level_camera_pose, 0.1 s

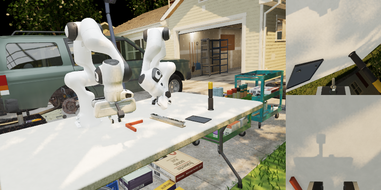R -152 287 922, -5 99 13, -92 0 -39, 24. L 165 330 1395, 66 69 31, 17 -54 82, 6. Camera 447, -1 19 98, 100 8 0
R462572481495599513408500461024 L541583599566569531517446582006

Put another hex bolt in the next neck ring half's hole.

L533583596573559534497453588005
